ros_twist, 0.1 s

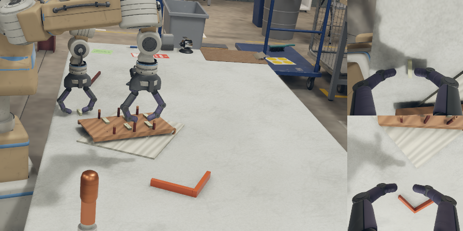R 366 -296 131, 0 0 -100, 100 3 0, 30, tips 0 -24 130, 0 23 131. L 301 111 6, 1 0 -100, 100 -2 1, 36, tips 0 26 131, 0 -26 132. Base. Camera -264 -1664 739, 44 82 -36, 90 -44 9

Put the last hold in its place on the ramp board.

right_twist: {linear: {x: 0.000, y: 0.000, z: 0.000}, angular: {x: 0.00, y: 0.00, z: 0.00}}
right_gripper: {position: 0.030}
right_thumb: {thumb_x: 0.000, thumb_y: 0.000, thumb_z: 0.000}
right_index: {index_x: 0.000, index_y: 0.000, index_z: 0.000}
left_twist: {linear: {x: -0.035, y: -0.002, z: 0.004}, angular: {x: 0.00, y: 0.00, z: 0.00}}
left_gripper: {position: 0.033}
left_thumb: {thumb_x: 0.000, thumb_y: 0.000, thumb_z: 0.000}
left_index: {index_x: 0.000, index_y: 0.000, index_z: 0.000}
cmd_vel: {linear: {x: 0.000, y: 0.000}, angular: {z: 0.00}}
